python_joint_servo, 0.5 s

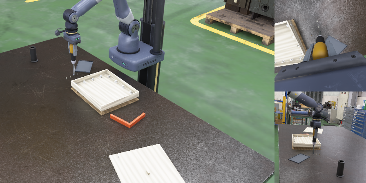R joints -1 31 84 0 66 0, 514 5 163, -1 0 -100, 0 -100 0, 36. Torso joints 430. Base. Camera 1514 1558 1062, -60 -59 -54, -73 68 5
arm.servo_j([-0.009, 0.537, 1.460, 0.003, 1.148, 0.005])
arm.gripper.move(0.036)
torso.move(0.430)
base.move(0.000, 0.000, 0.000)

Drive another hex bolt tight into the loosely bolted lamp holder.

arm.servo_j([-0.088, 0.475, 1.380, 0.002, 1.291, 0.058])
arm.gripper.move(0.000)
